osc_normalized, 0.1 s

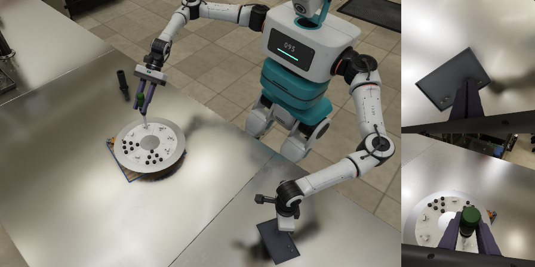R 662 -295 189, 65 27 -71, 39 -92 0, 30. L 534 388 20, -7 7 -99, -72 -70 0, 2. Base. Camera 1028 515 1025, -43 -49 -76, -77 64 1

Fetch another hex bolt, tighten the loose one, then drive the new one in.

[0.002, 0.002, -0.007, 0.000, 0.000, 0.000, 0.99, 0.013, -0.061, 0.061, -0.037, -0.020, -0.030, 1.00, 0.000, 0.000, 0.000]
